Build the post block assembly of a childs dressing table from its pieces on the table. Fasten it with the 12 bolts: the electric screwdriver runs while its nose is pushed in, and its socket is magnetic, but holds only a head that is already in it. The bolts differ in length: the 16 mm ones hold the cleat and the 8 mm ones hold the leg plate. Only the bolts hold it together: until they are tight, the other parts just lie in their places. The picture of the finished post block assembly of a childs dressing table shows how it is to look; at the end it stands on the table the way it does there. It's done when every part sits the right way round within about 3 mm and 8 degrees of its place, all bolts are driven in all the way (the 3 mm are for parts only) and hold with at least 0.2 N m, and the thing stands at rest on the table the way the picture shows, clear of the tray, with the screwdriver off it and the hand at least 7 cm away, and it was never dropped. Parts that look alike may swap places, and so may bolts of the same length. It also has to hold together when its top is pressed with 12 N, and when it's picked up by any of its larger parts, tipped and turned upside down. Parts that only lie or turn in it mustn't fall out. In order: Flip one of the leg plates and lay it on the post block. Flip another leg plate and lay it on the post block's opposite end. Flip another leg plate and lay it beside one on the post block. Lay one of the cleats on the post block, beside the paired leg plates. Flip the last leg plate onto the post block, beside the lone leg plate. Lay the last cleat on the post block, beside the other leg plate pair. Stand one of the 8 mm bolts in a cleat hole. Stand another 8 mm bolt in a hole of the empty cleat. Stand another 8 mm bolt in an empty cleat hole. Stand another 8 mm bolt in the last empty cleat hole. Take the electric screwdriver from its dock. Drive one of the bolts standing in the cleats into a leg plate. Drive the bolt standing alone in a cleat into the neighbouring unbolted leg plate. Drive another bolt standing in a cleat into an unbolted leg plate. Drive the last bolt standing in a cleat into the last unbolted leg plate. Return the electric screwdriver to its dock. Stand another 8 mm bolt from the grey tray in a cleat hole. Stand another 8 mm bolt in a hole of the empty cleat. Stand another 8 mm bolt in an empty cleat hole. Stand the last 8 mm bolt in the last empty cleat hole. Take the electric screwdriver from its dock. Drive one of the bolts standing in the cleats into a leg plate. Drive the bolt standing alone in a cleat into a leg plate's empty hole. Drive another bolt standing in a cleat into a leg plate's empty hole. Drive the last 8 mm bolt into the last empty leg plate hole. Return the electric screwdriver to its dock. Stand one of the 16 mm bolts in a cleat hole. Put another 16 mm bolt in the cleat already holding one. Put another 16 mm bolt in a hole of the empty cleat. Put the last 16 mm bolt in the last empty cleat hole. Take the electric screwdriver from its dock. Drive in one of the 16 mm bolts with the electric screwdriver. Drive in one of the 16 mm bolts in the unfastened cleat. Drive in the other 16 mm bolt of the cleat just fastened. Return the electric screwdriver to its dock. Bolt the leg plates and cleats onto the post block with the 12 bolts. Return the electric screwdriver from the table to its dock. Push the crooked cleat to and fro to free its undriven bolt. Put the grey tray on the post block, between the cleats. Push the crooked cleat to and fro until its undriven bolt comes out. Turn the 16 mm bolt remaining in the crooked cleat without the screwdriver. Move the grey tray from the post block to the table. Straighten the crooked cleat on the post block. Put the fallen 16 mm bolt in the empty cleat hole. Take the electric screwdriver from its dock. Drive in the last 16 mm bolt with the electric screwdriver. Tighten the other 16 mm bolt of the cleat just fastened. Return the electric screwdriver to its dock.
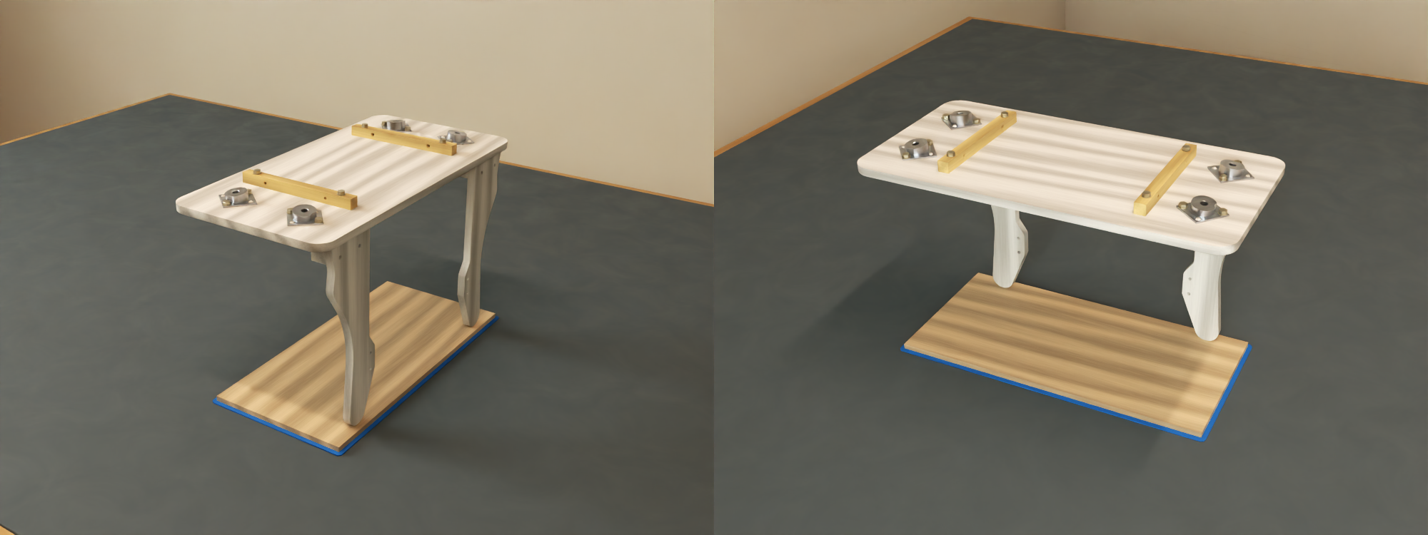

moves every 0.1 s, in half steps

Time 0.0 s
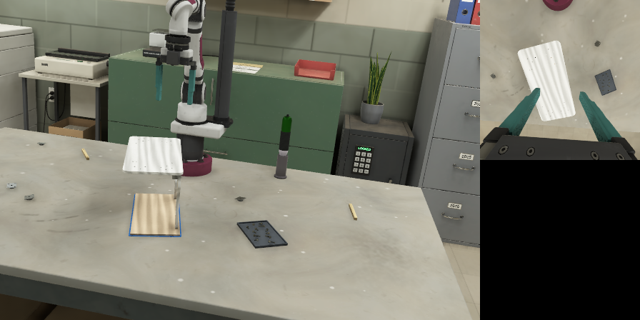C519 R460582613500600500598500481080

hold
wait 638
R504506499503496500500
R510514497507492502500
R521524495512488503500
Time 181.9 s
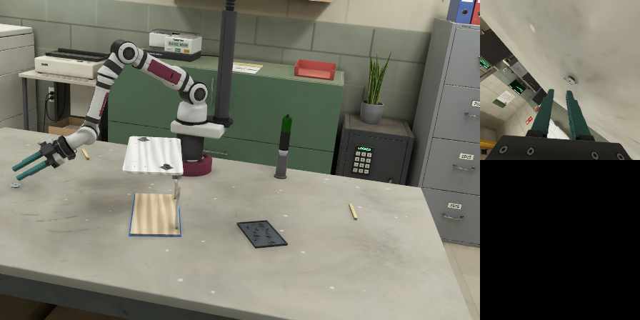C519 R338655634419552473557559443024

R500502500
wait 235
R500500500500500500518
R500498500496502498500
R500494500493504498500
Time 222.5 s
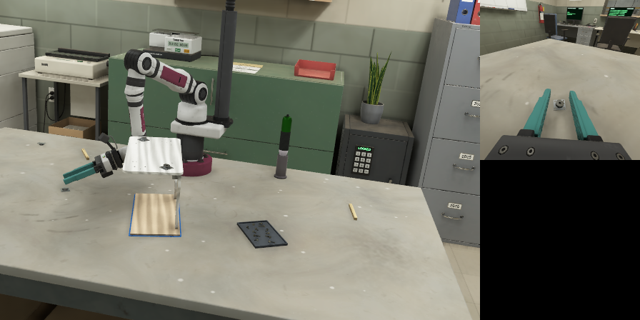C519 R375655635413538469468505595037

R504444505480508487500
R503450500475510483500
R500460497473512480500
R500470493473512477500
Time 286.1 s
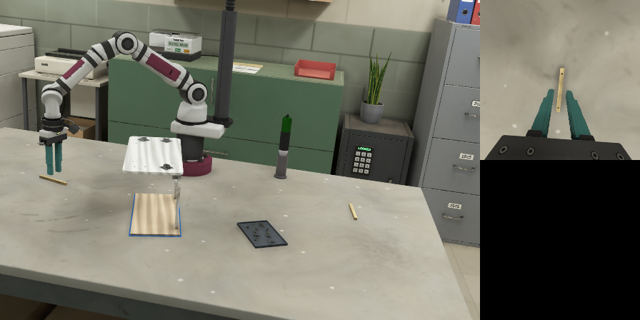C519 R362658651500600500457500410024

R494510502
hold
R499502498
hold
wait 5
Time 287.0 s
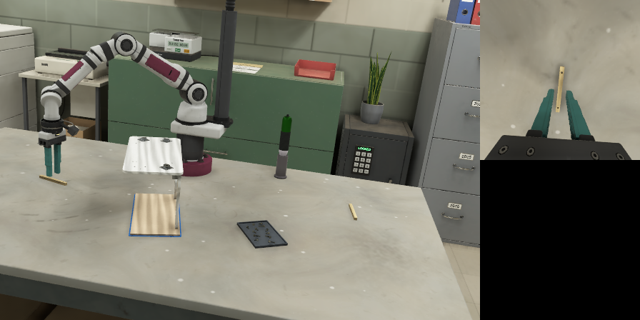C519 R361659651500600500457500410024

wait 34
R500500500500500500496
R500502500
R498506501
R498510501
R497516500
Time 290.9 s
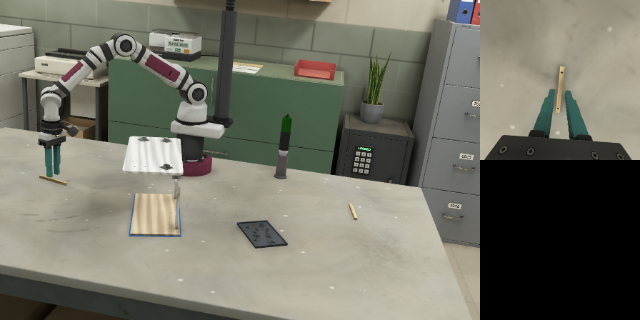C519 R361661651500600500457500410020

R497518500
R497518500500502500500
R498516501
R498512501
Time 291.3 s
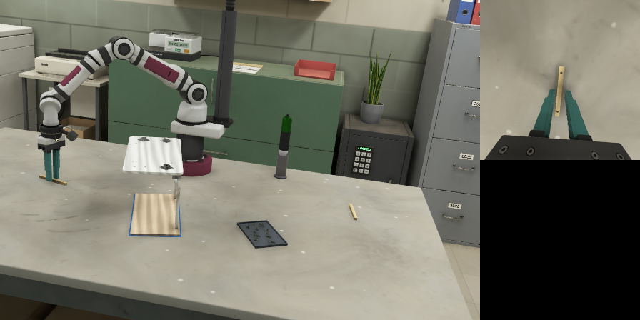C519 R361664651500600500456500410020

R498506501
hold
R500500500500500500487
hold
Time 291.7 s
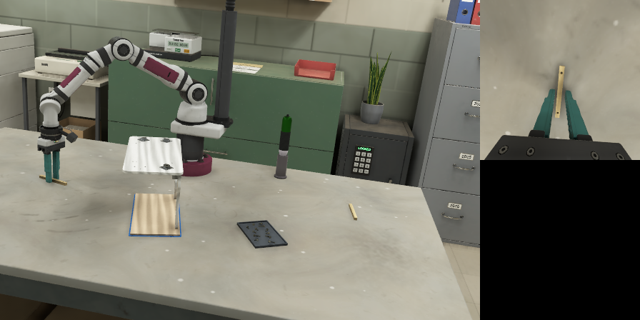C519 R360665651500600500456500410019

hold
hold
R500500500500500500497
hold
R500500500500500500497
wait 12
R500498500
R500490500
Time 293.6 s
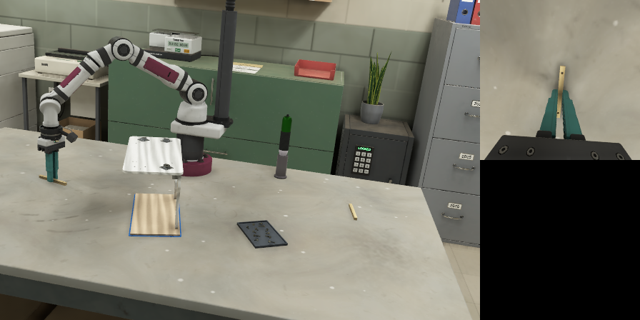C519 R360665651500600500456500410008

R502478496
R504462489500498503500
R511446477498496504500
R517432462498492504500
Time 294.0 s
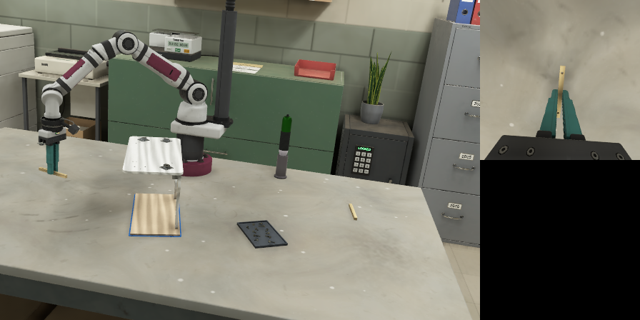C519 R362656648498600499458498409008

R523424451496490505500
R530420440495488506500
R536420434495488506500
R539422431493488508500
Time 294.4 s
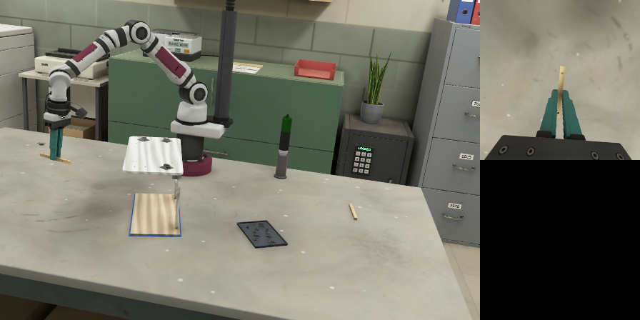C519 R369639635492600496466493406008

R544422432493486508500
R552424436492486506500
R560428440494486505500
R567434446492486503500
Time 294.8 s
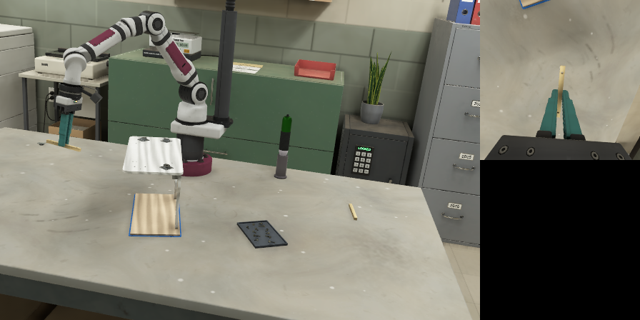C519 R380623623488599490476487404008

R573438448494484502500
R581442452494484502500
R589448459497484500500
R595456470498482497500
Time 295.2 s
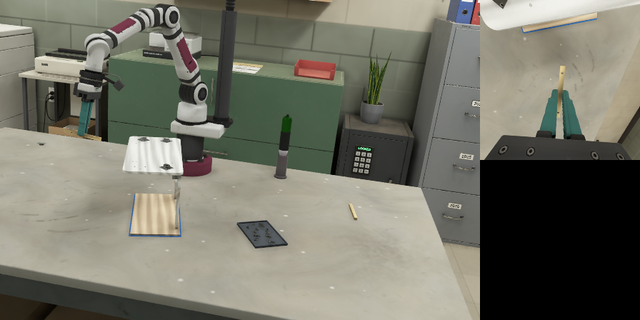C519 R398611614487598485487484402008

R598466482501482494500
R604476493504482495500
R611486505507482492500
R612494517510484490500
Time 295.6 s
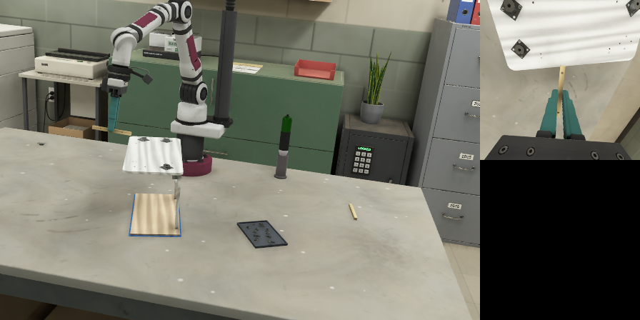C519 R420607613492599487500487401008

R612502527513484490500
R605508537514484492500
R592516544516484491500
R574524540514488492500
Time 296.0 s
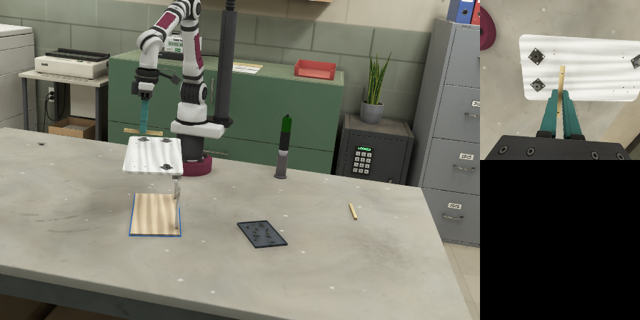C519 R440609621497600495510496401008

R553528531511492494500
R530530520506494495500
R514526509
R505520504
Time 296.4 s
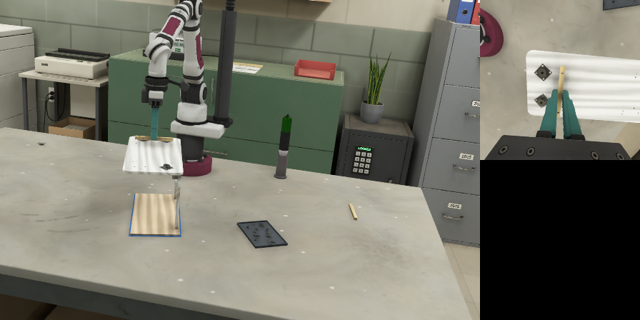C519 R446614625499600499513499401008

R501514502502500499500
R500506500
hold
R500500500
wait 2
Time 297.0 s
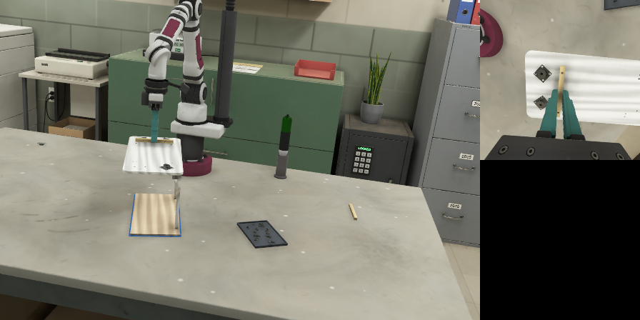C519 R446616625500600500513500401008

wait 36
R499502498
R497504500498500501500
R497506500
R497508500
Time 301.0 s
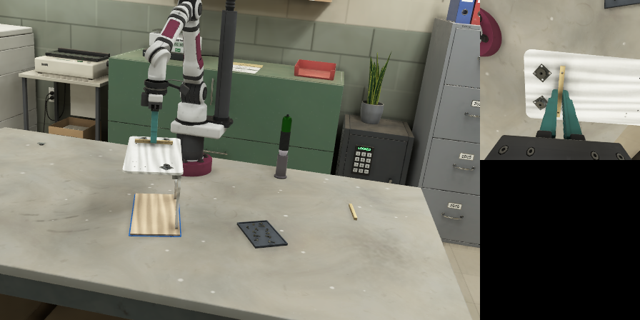C519 R445617624499600499513499401008

R500508500
R500506500
R500506500
R500506500
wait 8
R500506500500500500518
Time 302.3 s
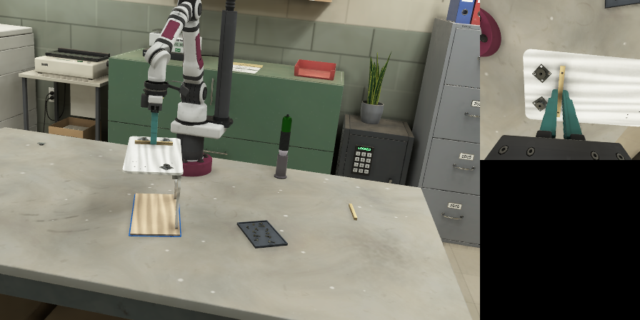C519 R445617625499600499513499401008

hold
hold
hold
hold
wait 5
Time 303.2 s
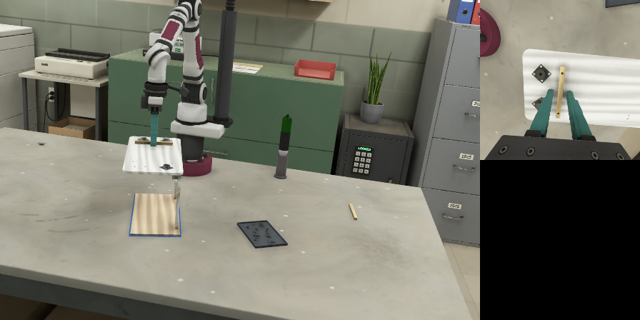C519 R445618625499600499513499401026

hold
hold
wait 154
R500498500
R500492500
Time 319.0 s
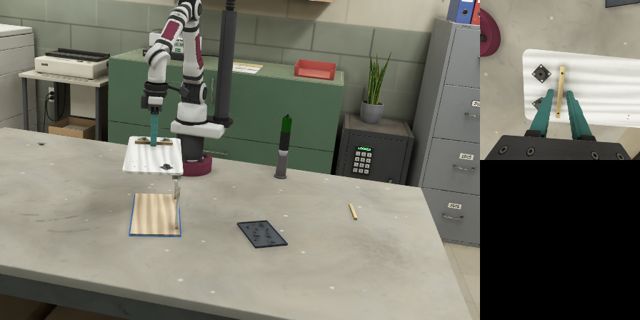C519 R445618625499600499513499401026

R499484498
R497472492496498498500
R492464486492496496500
R482462476487494490500
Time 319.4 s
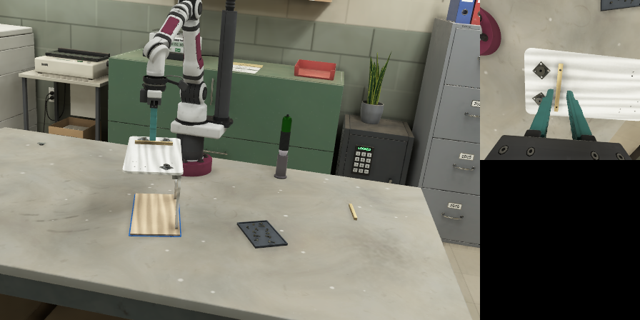C519 R445614623500600497514497401026

R475468469482490486500
R464478465475486483500
R454488462471484484500
R443494463469484485500
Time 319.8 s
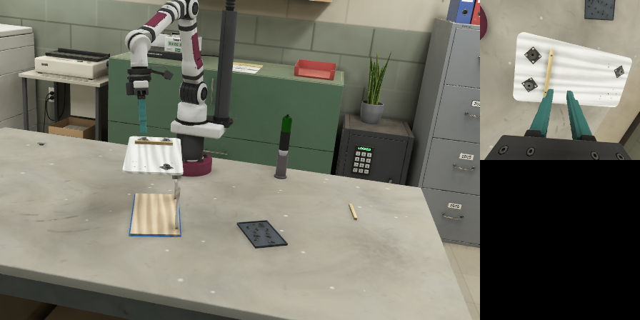C519 R437608616514597481522478405026

R431498467467486489500
R419500475464490495500
R412500483463492500516
R403500490462496506500
